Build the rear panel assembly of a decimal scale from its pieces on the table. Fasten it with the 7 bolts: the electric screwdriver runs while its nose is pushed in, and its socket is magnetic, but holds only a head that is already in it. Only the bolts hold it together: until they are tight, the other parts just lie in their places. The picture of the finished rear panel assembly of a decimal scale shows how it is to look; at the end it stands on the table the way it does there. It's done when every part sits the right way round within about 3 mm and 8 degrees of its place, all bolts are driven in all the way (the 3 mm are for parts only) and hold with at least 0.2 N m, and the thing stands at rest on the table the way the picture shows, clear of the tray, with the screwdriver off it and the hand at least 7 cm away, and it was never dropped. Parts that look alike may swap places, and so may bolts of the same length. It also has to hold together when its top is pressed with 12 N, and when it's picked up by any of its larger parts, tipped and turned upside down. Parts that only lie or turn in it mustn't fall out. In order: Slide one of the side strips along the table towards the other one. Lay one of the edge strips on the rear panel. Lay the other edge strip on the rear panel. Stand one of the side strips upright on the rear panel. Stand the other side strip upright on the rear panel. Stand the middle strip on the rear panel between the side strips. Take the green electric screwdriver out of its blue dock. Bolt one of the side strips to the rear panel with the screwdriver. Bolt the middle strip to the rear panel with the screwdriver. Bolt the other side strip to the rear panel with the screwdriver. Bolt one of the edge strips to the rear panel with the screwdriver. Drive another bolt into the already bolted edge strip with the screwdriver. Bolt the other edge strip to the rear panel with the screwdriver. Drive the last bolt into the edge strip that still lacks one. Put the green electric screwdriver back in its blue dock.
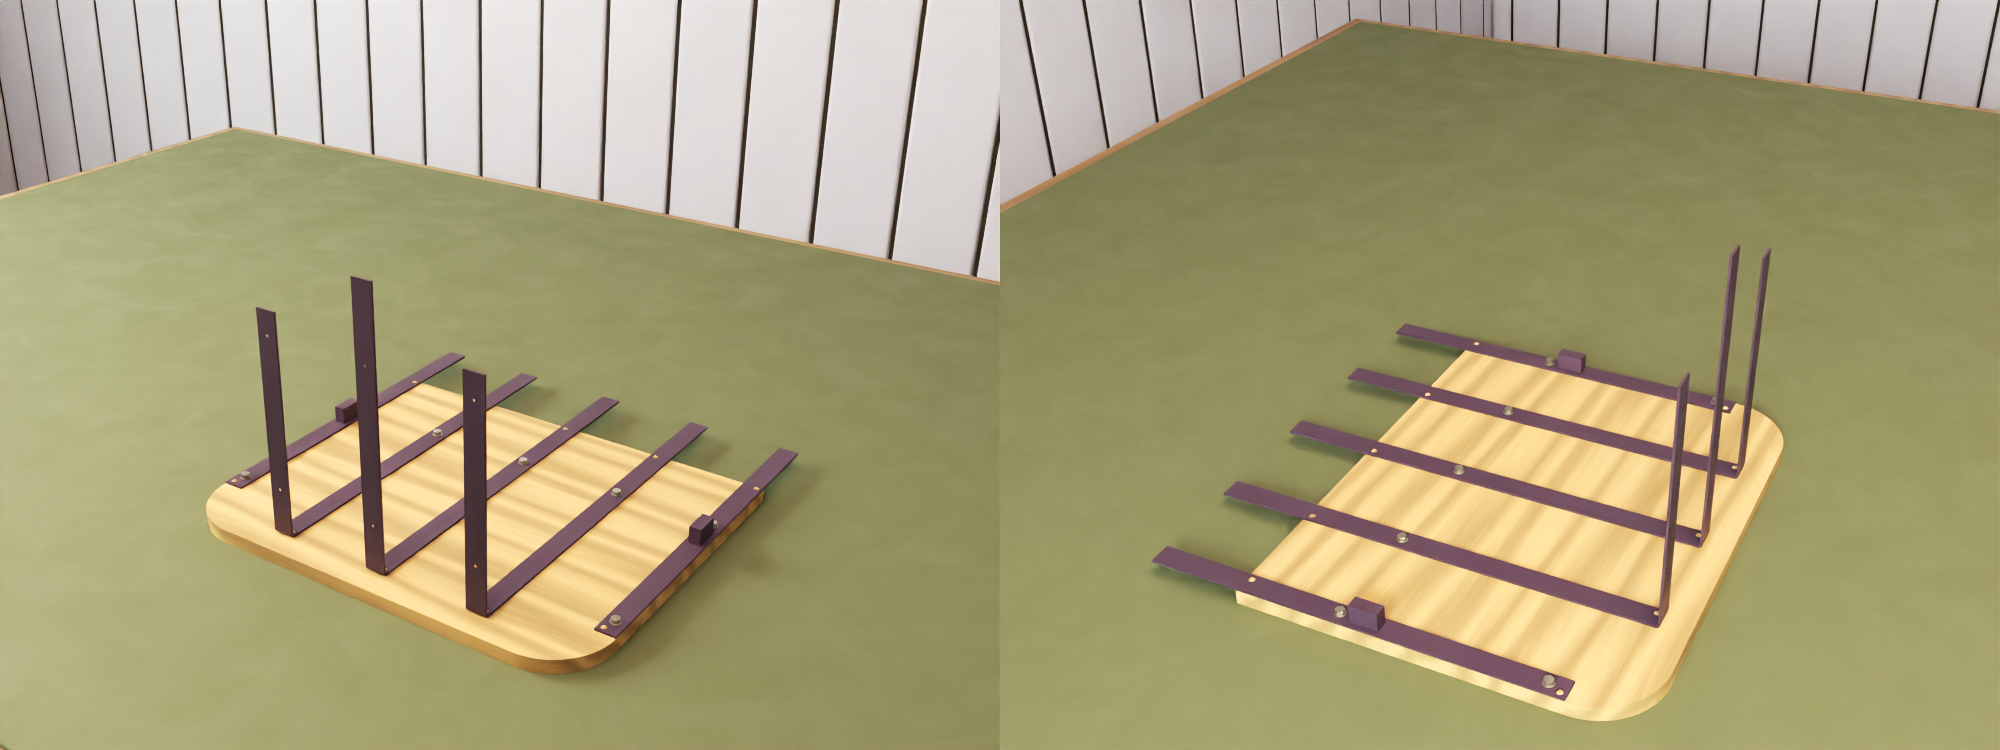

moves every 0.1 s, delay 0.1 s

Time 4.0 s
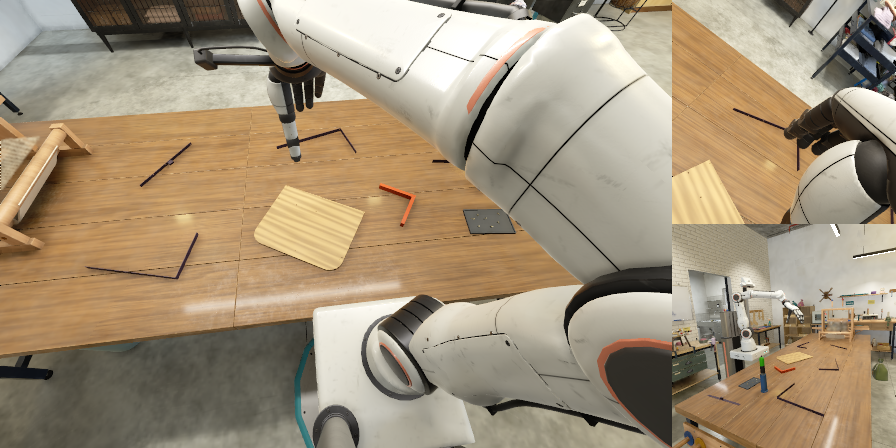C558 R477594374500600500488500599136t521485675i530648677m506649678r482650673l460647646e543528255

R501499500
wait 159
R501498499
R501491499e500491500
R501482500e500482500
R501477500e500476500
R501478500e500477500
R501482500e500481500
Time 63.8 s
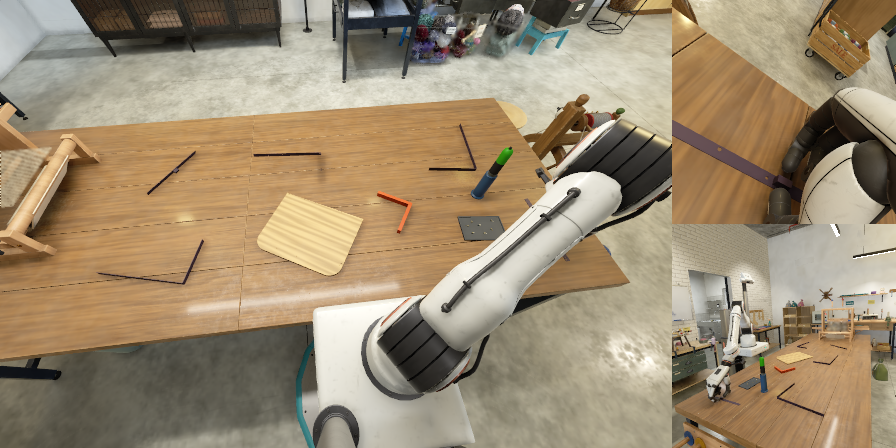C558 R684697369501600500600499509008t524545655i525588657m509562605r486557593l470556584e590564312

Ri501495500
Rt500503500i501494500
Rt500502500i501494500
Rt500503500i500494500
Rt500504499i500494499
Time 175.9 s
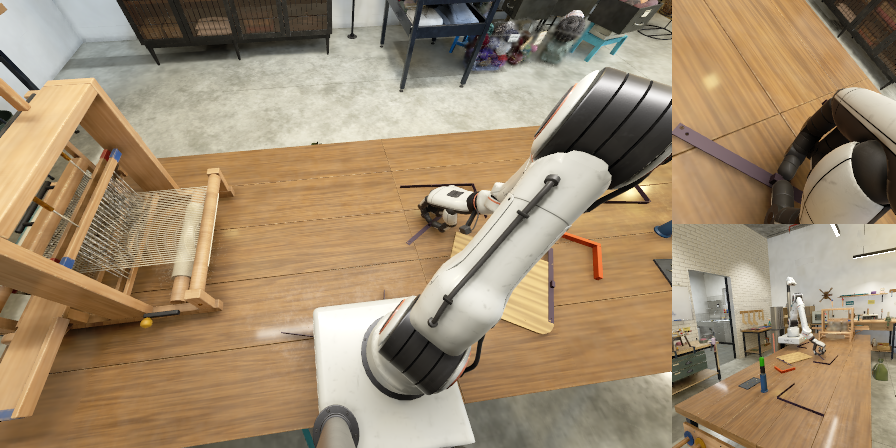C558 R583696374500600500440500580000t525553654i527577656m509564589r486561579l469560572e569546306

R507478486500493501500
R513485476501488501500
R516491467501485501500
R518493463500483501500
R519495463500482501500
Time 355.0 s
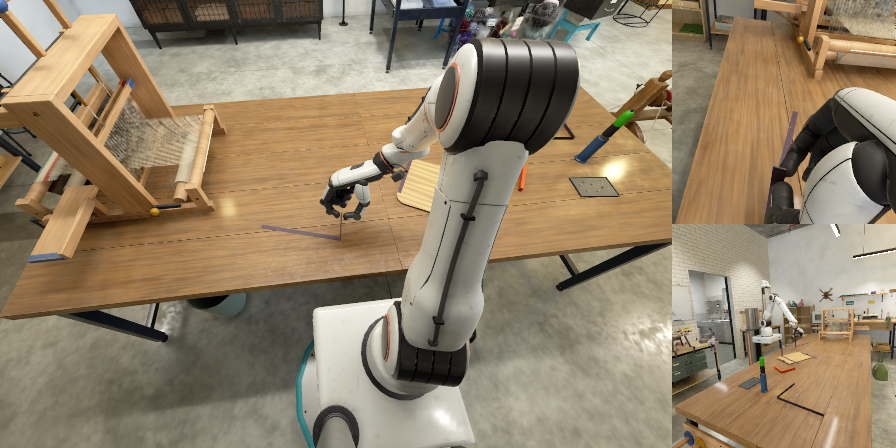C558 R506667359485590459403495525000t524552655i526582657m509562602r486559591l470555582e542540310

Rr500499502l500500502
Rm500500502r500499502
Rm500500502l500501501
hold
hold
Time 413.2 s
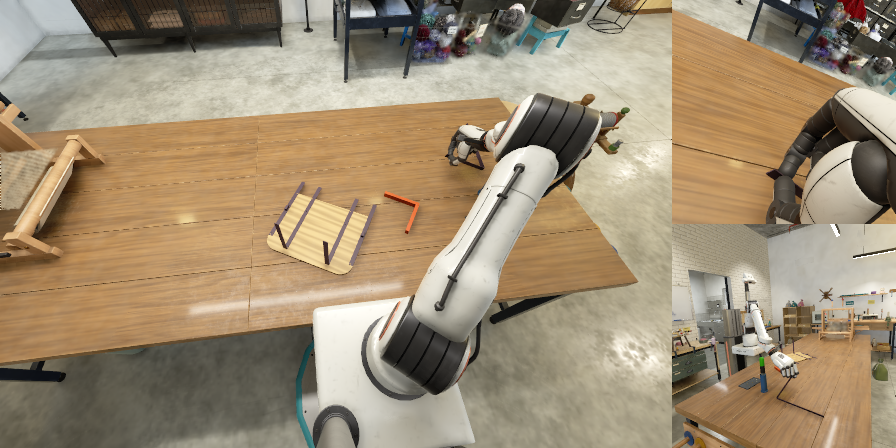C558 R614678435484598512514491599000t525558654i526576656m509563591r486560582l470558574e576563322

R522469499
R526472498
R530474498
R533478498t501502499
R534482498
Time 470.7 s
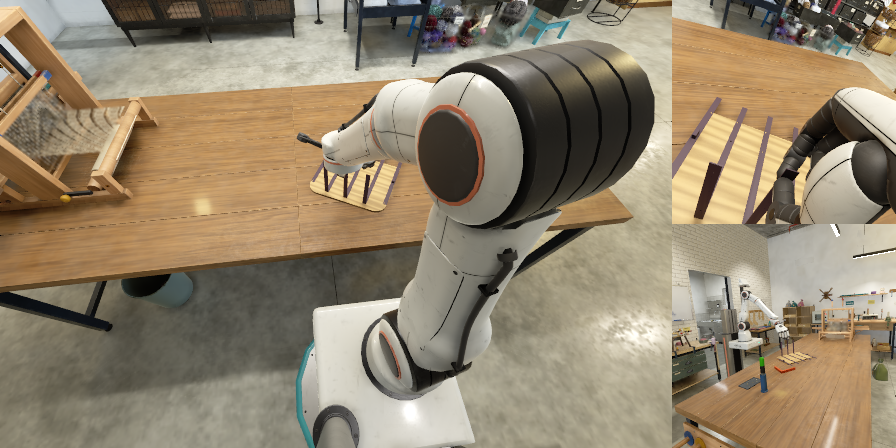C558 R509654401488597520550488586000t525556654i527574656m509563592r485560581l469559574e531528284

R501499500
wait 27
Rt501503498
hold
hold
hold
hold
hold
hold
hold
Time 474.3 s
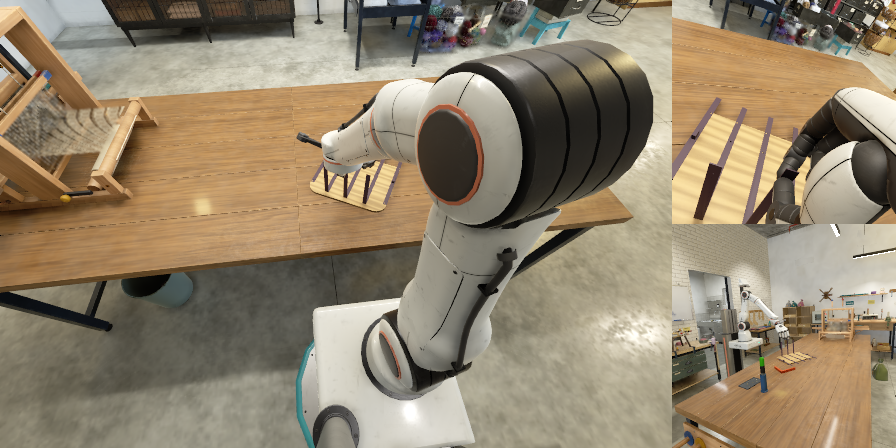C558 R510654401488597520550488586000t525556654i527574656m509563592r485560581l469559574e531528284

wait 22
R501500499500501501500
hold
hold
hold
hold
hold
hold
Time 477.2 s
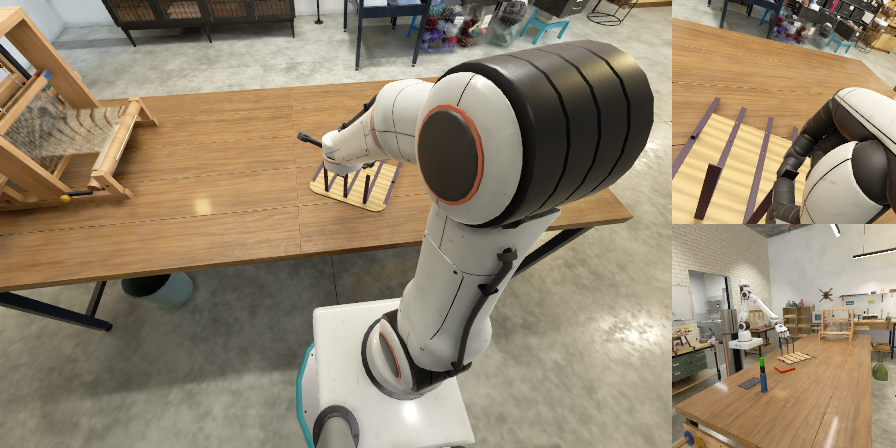C558 R510654401488597520551489585000t525556654i527574656m509563592r485560581l469559574e531528284

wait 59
R500499500
hold
R501499501500499500500
hold
hold
hold
hold
hold
hold
hold
hold
hold
hold
hold
hold
hold
hold
hold
hold
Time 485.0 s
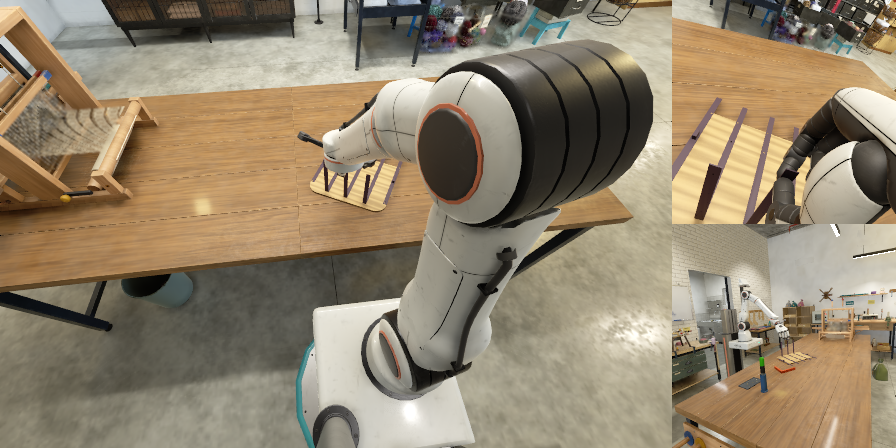C558 R510654401488597520550489586000t525556654i527573656m509563592r485560581l469559574e531528284

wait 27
Rt501503499
hold
hold
hold
hold
hold
hold
hold
hold
hold
hold
hold
hold
hold
hold
hold
Rt502505498i501496498m500500499r500501499l500500499
Rm500501498
R500500499501499500500r500501498l500501498
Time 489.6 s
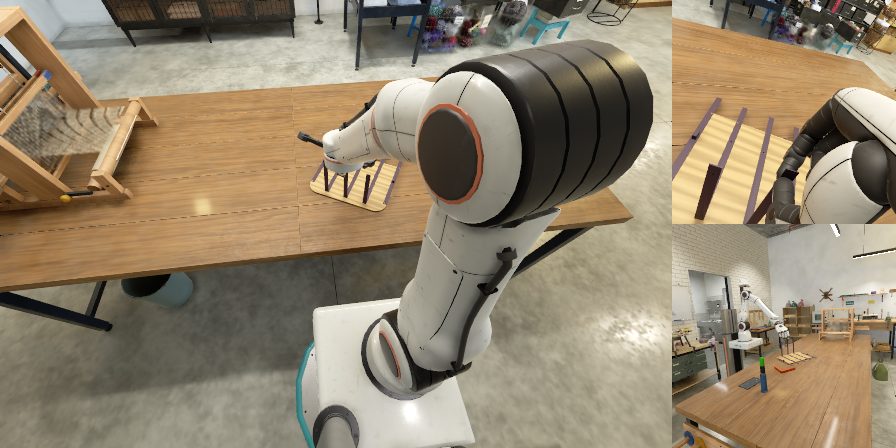C558 R510654401488597520550489586000t525557654i527574656m509564591r485561581l469559574e531528284

hold
R501500499500499500500m500500499
hold
hold
hold
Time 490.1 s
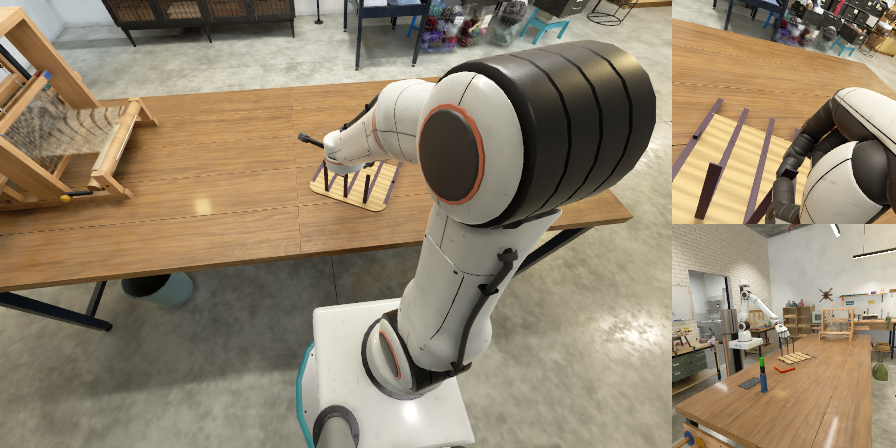C558 R510654401487597520549488586000t525557654i527574656m510564589r485561579l469560572e531527284

hold
hold
hold
hold
hold
hold
hold
hold
hold
hold
Ri501495497
hold
hold
hold
hold
hold
hold
hold
hold
hold
hold
hold
Rt501504498
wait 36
R501499500
hold
Rt500503499i500497498
Rt500501500i500499500
Rt500499500i500501500
Rt500498500i500502500
Rt500497500i500503500
Rt500495500i499506500m500499502r500499502l500499502
Rt500491500i499511500m500499508r500498507l500498506
Rt500493500i499509500m500497511r500498507l501496508
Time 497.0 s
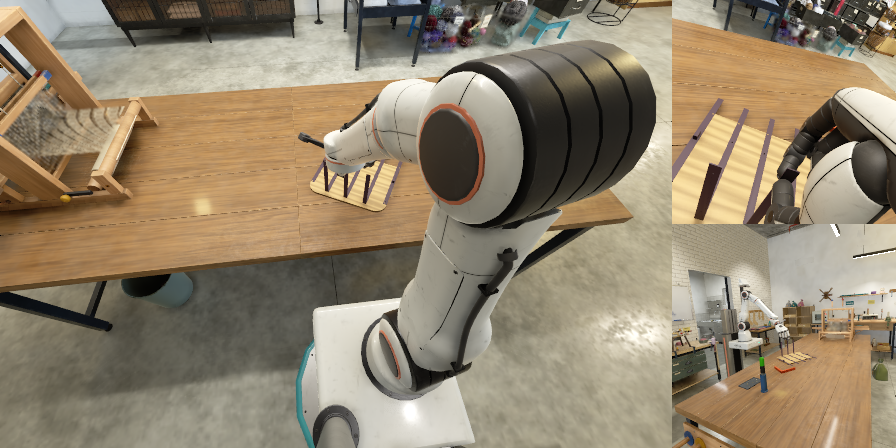C558 R510654401487597520549488586000t525552654i526579656m510563590r485561580l469559573e531527284

Rt500497500m499498510r500499508l501497508
Ri499502500m499500507r501498507l501499506
Rm500501505r501498506
Rm500501503l500500502
hold
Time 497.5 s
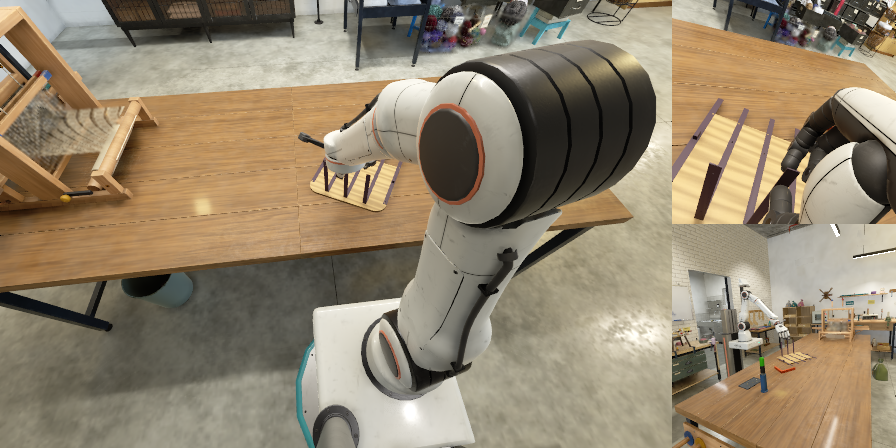C558 R510654401487597520549488586006t525547654i525587657m509562604r486557593l470556584e531527284

Ri500499500r500500501
Rm500500501
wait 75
R501498499
R501495499
R500491499
R500486499
R500483499
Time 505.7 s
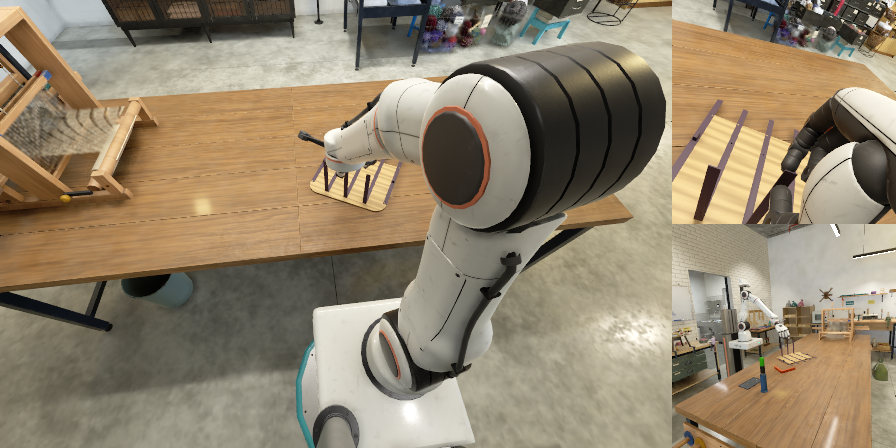C558 R510651401487597520549488586006t525547654i525587657m509562605r486557594l470555584e532527282

R500480499
R501479500
R504478501499500499500
R512479504498500496500
R526483511496500490500
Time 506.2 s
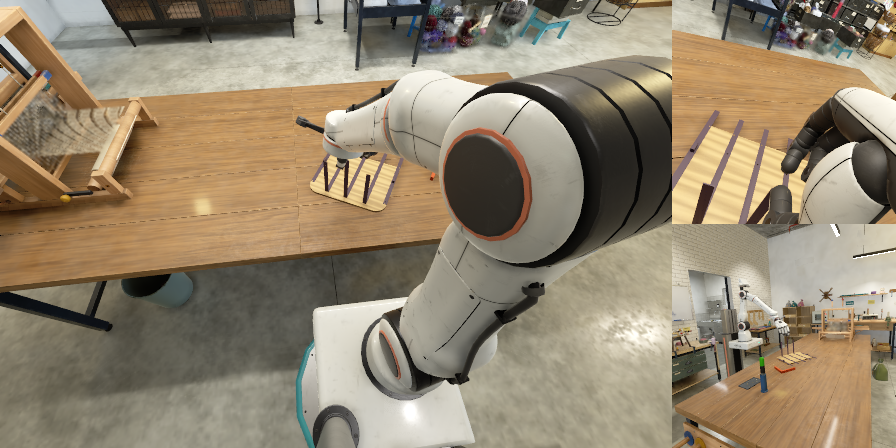C558 R511640402489597520549488586006t525547654i525587657m509562605r486557594l470555584e534526276

R538487516494500486500
R544488519493500484500
R547487519493500482500
R547488519494500482500
R546489519494500482500
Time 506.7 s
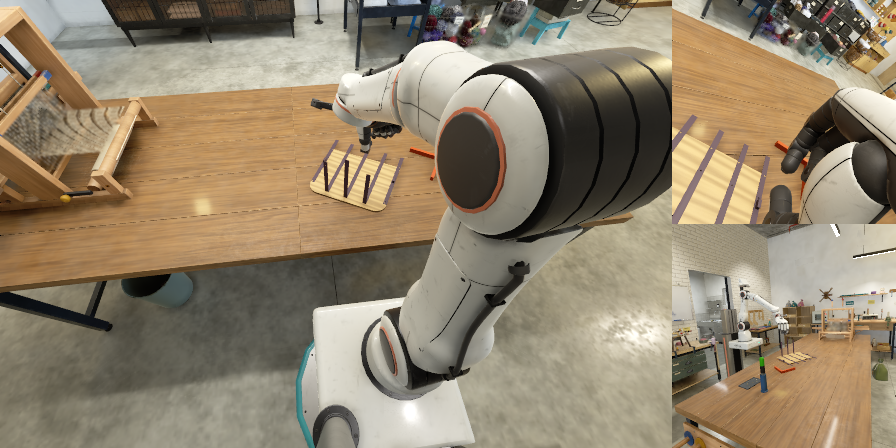C558 R534633411516598508545485588006t525547654i525587657m509562605r486557594l470555584e533527285

R546490520494500482500
R546490520494500482500
R547489520494500481500
R546489519494500481500
R547489518494500481500
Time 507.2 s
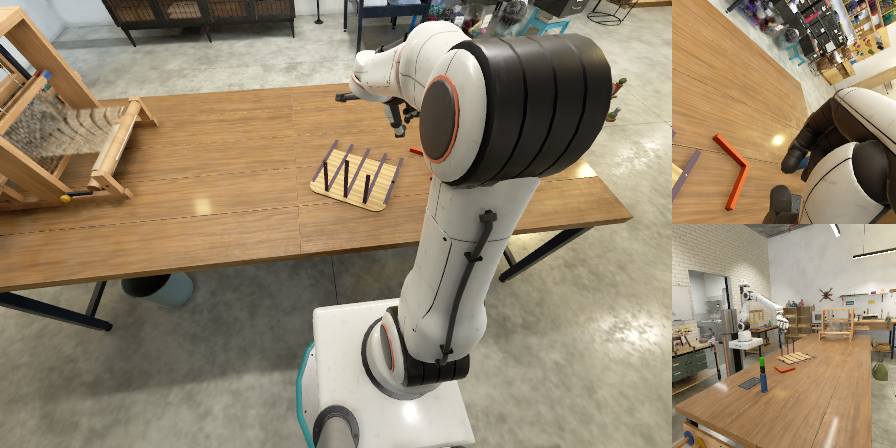C558 R560627421546589496540483590006t525547654i525587657m509562605r486557594l470555584e533532299

R548489518494500481500
R548490518494500481500
R548491518494499481500
R547491518494499481500
R547490518495499481500
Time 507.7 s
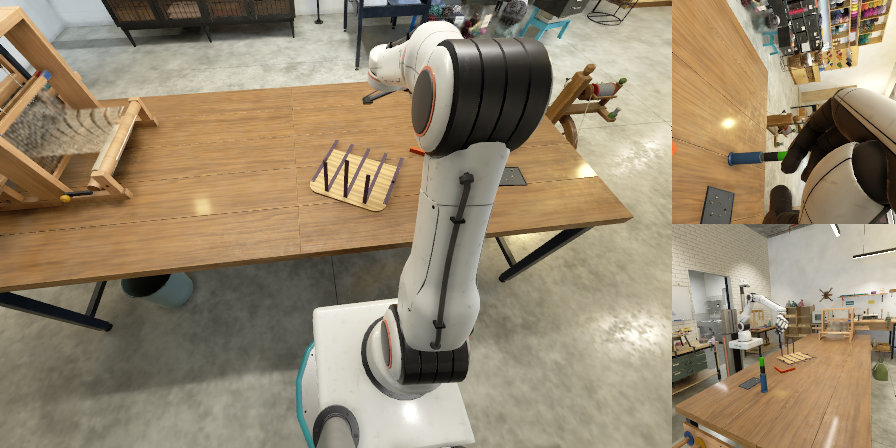C558 R587621430572568486534483592006t525547654i525587657m509562605r486557594l470555584e536539313

R547491519495499481500
R547491518494499481500
R546491518494499481500
R542492516495499483500
R532495512496499487500
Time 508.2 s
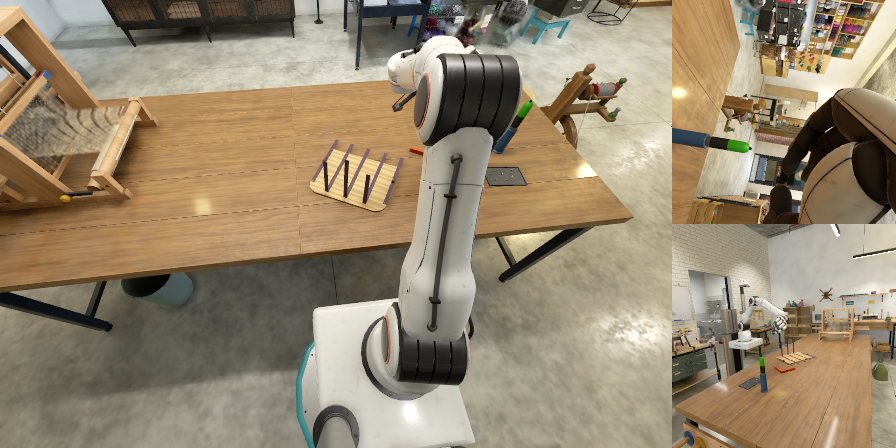C558 R613615440589540479529485594006t525547654i525587657m509562605r486557594l470555584e542550327

R519496507498499492500
hold
hold
R499499500
hold
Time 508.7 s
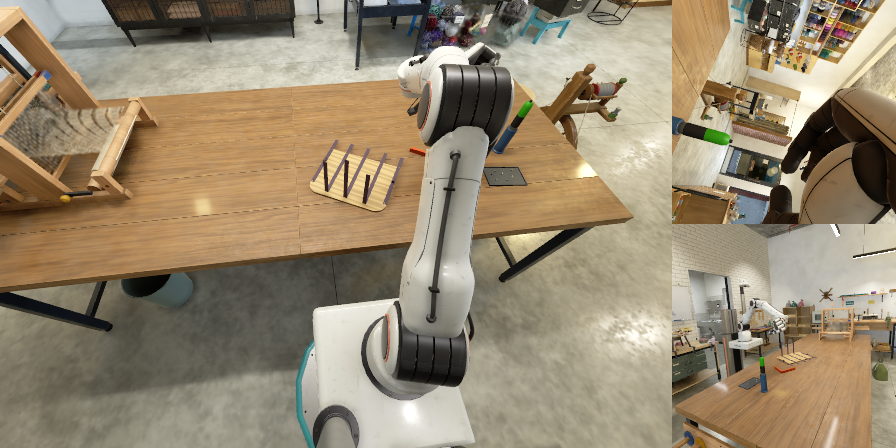C558 R620613443593531478527485595006t525547654i525587657m509562605r486557594l470555584e543552329

hold
B501497500
B502488500
B504475500
R503500499500500500500 B506463500
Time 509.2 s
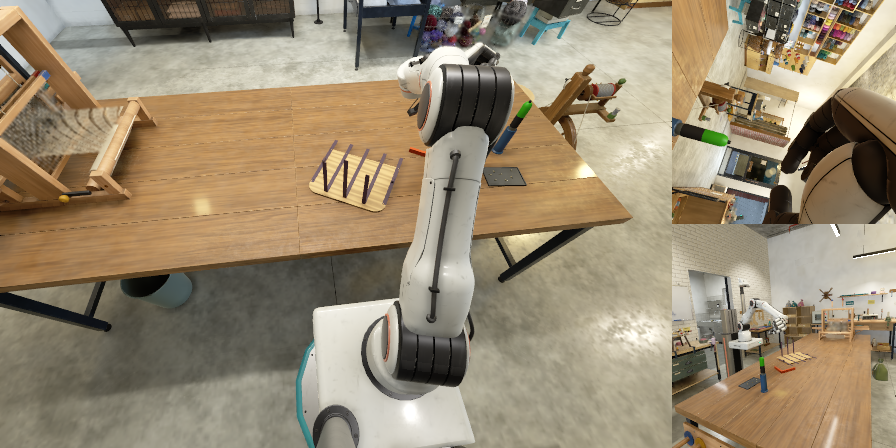C558 R623613444593530479527484595006t525547654i525587657m509562605r486557594l470555584e548552330

B507454500
B508447500
B509440500
B510436499
B510436499
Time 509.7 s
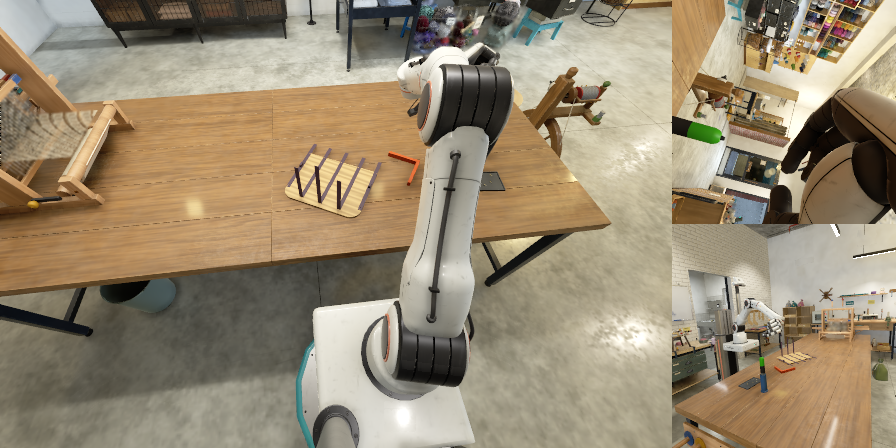C558 R628618443593530478527485595006t525547654i525587657m509562605r486557594l470555584e554557331

B510437500
B510441500
B508449500
B507456500
B505467500
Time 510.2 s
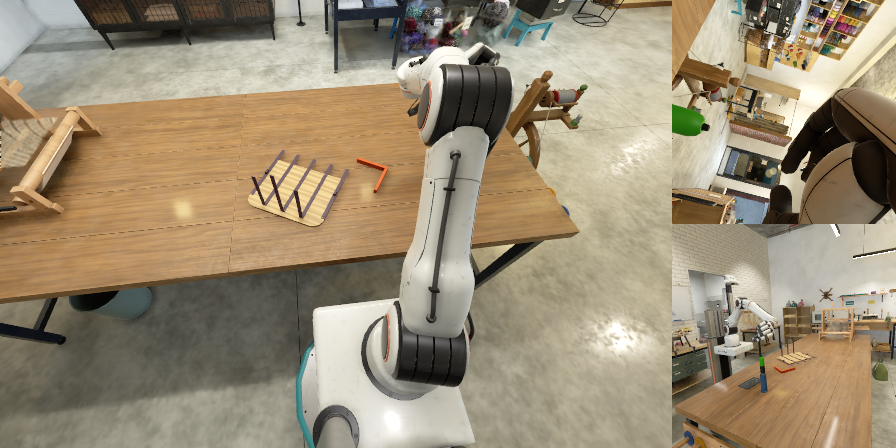C558 R625618445593530477528485595006t525547654i525587657m509562605r486557594l470555584e548556333

B503478500
B501490500
hold
hold
hold
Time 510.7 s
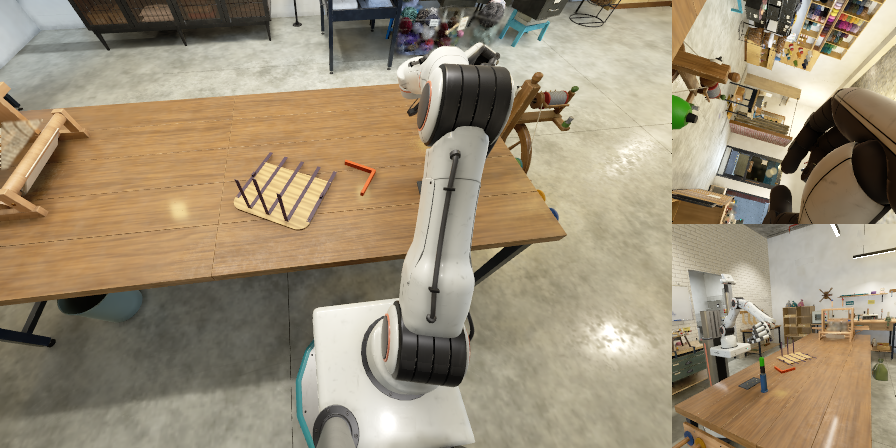C558 R620620441593530477529485595006t525547654i525587657m509562605r486557594l470555584e541559329

hold
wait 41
Rt499499500
Rt506502502i500502500m500501501
Rt534518502i501509499m499503510r499501506l500500502
Rt559540492i503514497m498517530r498509520l498500509
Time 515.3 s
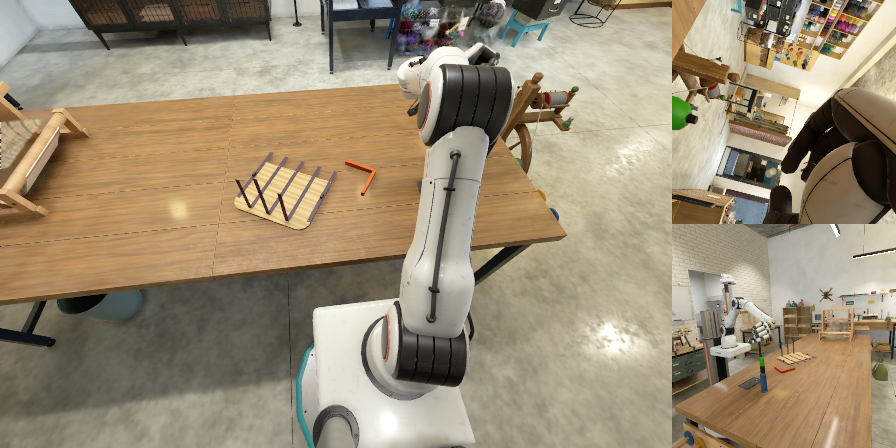C558 R621620441593530477529485595006t529548656i525588657m509562606r486557594l470555584e542559329

Rt559561473i506520494m497535542r496526539l492514529
Rt529571456m498550538r496541544l487531538
Ri504508496m500537520r498537530l484536531
Rt499524480i502506498m501520507l491526514
Rt498508494m501508501r500515505l497511504
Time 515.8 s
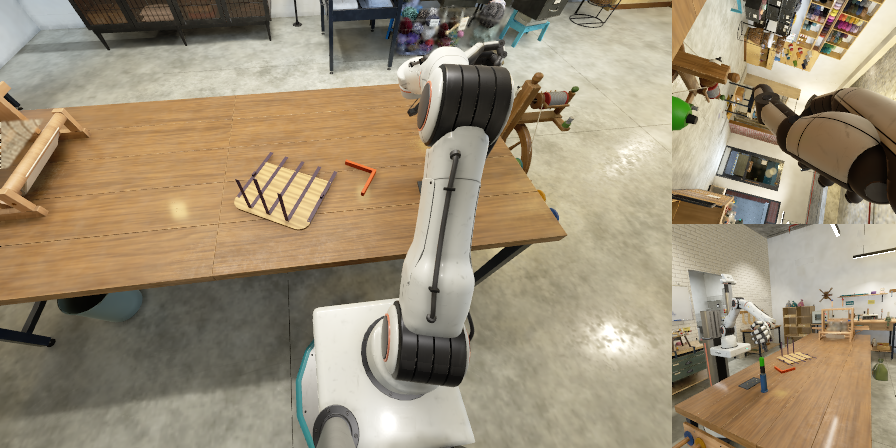C558 R621620441592530477529485595000t593633615i532610650m506614657r482600646l456589628e542559329

Rt498502500l499504501
Rt497501501
R499505499
R497513500l500501500
R497526500
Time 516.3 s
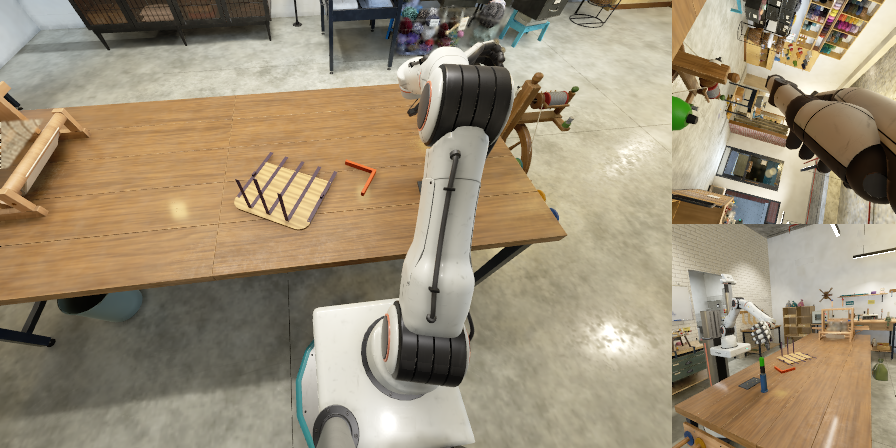C558 R621621441592530477529485595000t591636613i533614649m507619657r482611650l455597630e542560330

R498535500
R499542499
R498542499
R499542498
R499540498
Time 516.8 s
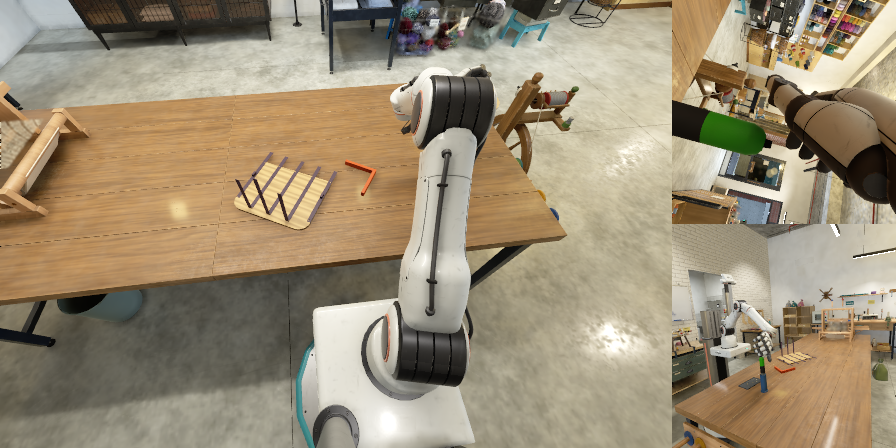C558 R620642441592530477529484594000t591636613i533614649m507619657r482611650l455597630e542569337

R501538497
R501533497
R503527497
R503521497
R504514496
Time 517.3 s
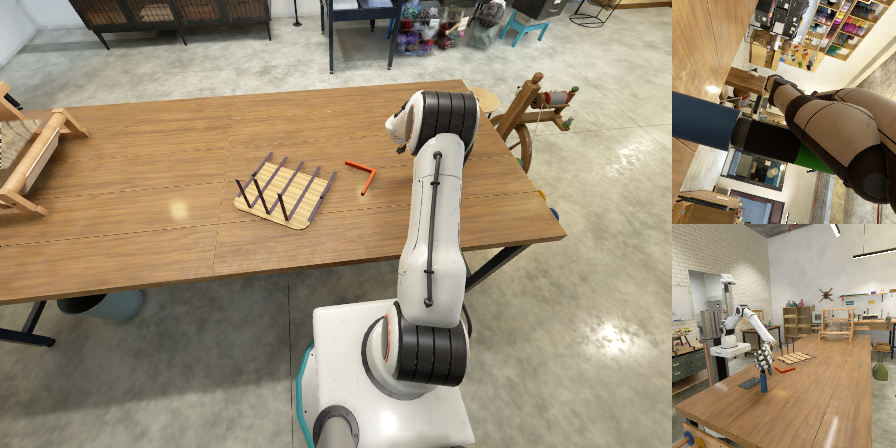C558 R621660440593530477529484595000t591636613i533614649m507619657r482611650l455597630e543577342

R504510494
R505505495
R504503497
R502501498
hold
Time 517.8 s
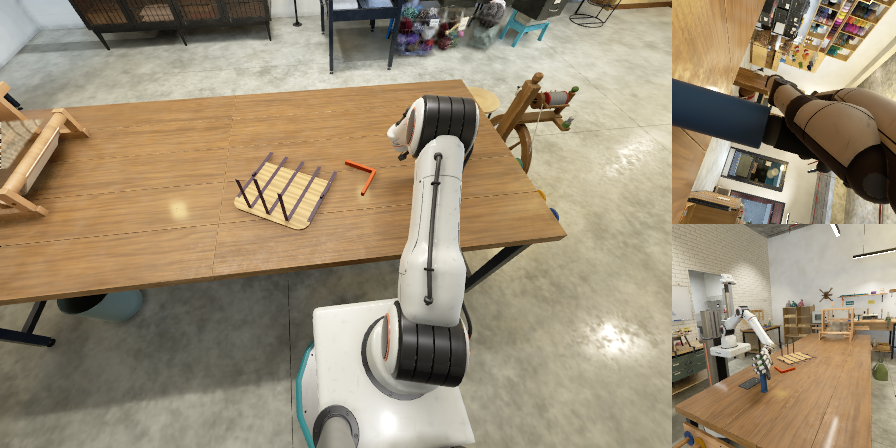C558 R623665439593530477529484595000t591636613i533614649m507619657r482611650l455597630e544578343

Ri500485492m500483492r501484492l502488493
Ri499482490m500480489r501481489l502485490
Ri499483489m500481488r501482488l502486490
Ri499485487m500484486r500485486l501488488
Ri500487487m500485485r500486486l501490488
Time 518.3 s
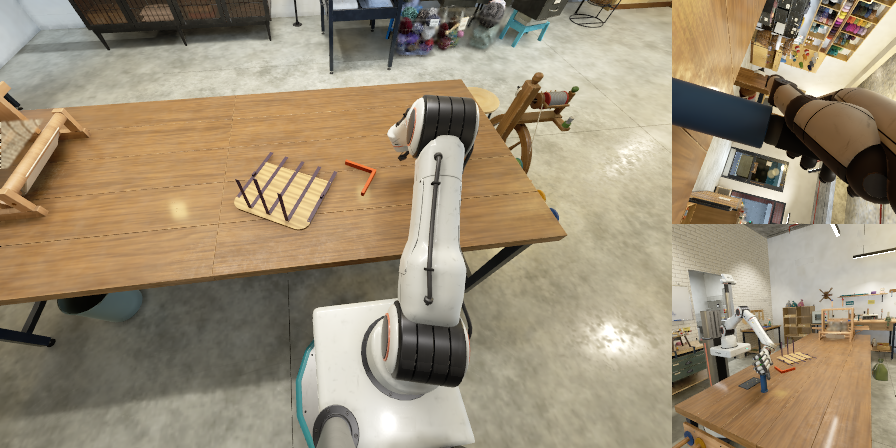C558 R623665439592530477529484595000t591636613i532594637m507597644r483590637l457581618e544578343

Ri500489486m500487485r500488485l501492487
Ri500492486m500490484r500491485l500494487
Ri500492485m500491484r501492484l500494487
Ri500497496m500491483r500493487l501494487
Ri500502503m500491483r500502505l501494487
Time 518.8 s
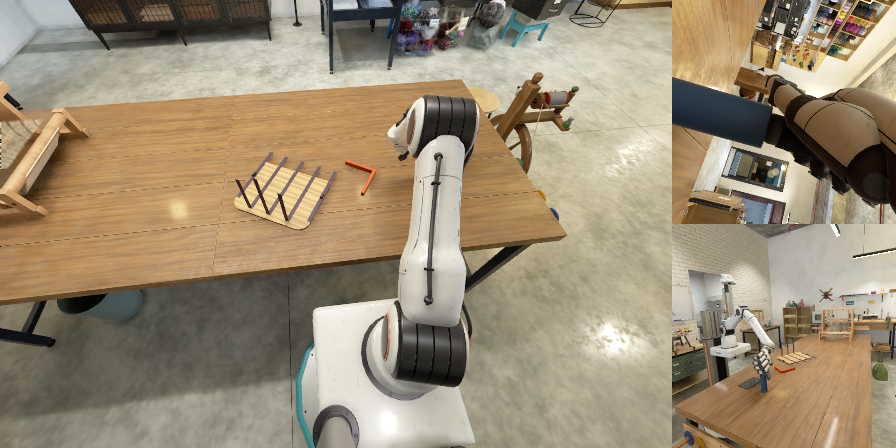C558 R623665438592530477529484594000t591636613i532578617m507577617r483572611l458568596e545578343

Ri500500499m500496492r500500501l500498494
Ri500500499m500501500l500500501
Rm500500499r500499499l500500501
Ri500499498m500500499r500499498
Ri500498497l500500499
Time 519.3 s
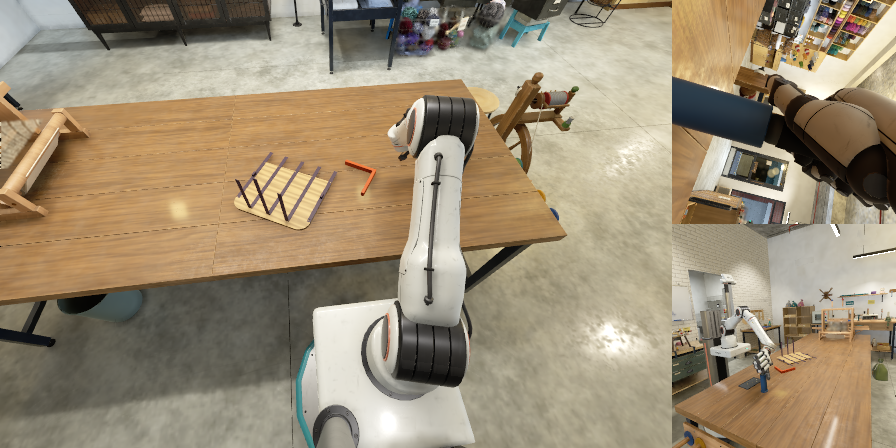C558 R623665439592530477529484594000t591636613i532578618m507572608r483571611l459564588e544578343

Rm500500498
Ri500498497m500499497r500499498l500500499
Rr500499498
Rm500499497r500499498
Ri500498497m500499497r500499498l500500499
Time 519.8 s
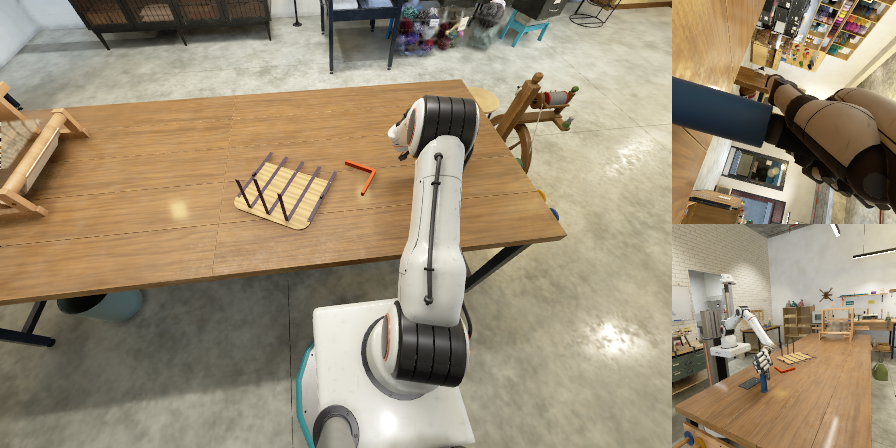C558 R623665439592530477529484594000t591636613i532577617m507570607r483570607l459564587e544578343

Rr500499498
Rm500499497r500499498l500500499
Rr500499498l500500499
Ri500499497m500499497r500499498
Rr500499498l500500499
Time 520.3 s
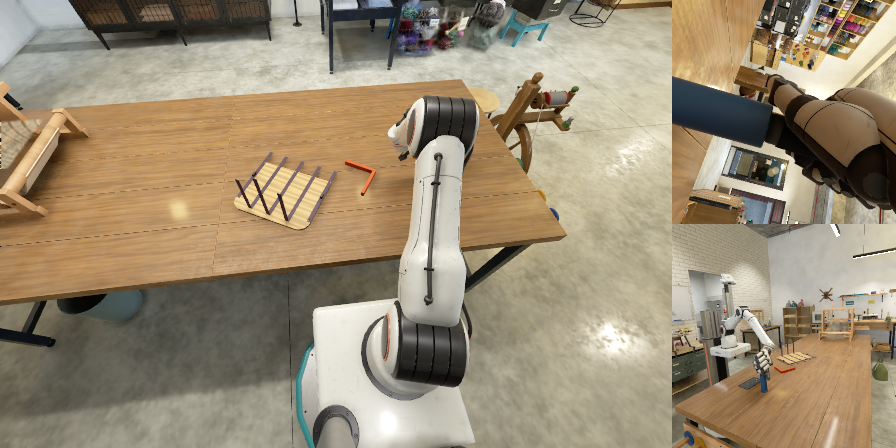C558 R623665438592530476529484594000t591636613i532576617m507569606r483568604l459564586e544579343

Rr500499498
Ri500499497m500499497r500499498l500500499
Rr500499498
Rr500500498l500500499
Ri500499497m500500497r500500498
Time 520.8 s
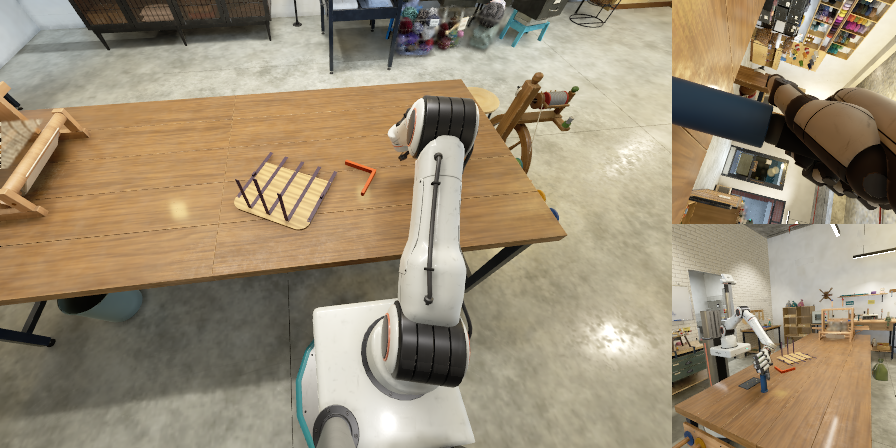C558 R623665438592530476529484594000t591636612i532575616m507568605r483568601l459564584e544579343

Rr500500498l500500499
Rr500500498
Ri500499497r500500498l500500499
Rr500500498
Rr500500498l500500499
Rr500500498
Rr500500498l500500499
Rr500500498
Ri500499497r500500498l500500499
Rm500500497r500500498
Rr500500498l500500499
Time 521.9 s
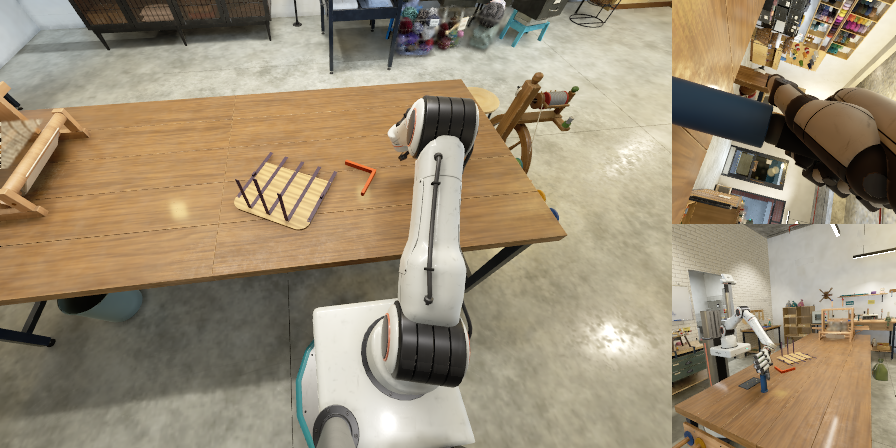C558 R623665438592530476529484594000t591636612i531575616m507568605r483568596l459564581e544579343

hold
Rr500500498
Rl500500499
Ri500499497m500500497
Rr500500498
Rl500500499
hold
Ri500499497
Rm500500497l500500499
hold
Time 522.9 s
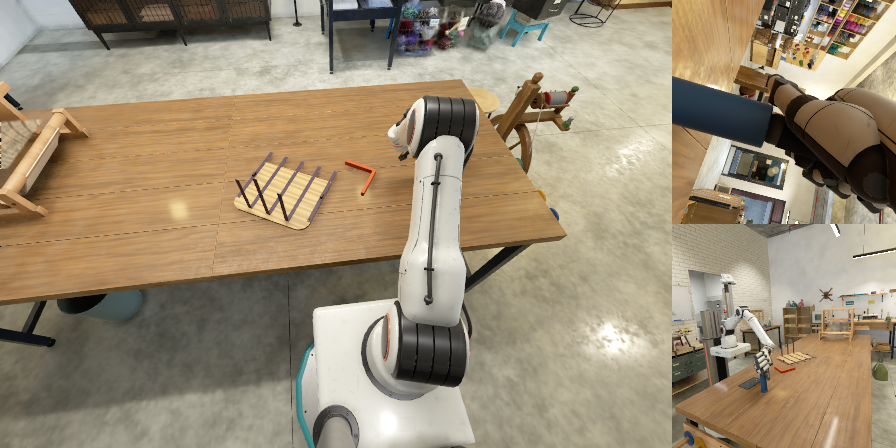C558 R623665438592530476529484594000t591636612i531574616m507568604r483568594l459564579e544579343

hold
Rr500500498l500500499
hold
hold
Ri500499497l500500499
hold
hold
Rm500500497l500500499
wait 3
Rl500500499
hold
hold
R498496499
R498492499l500500499
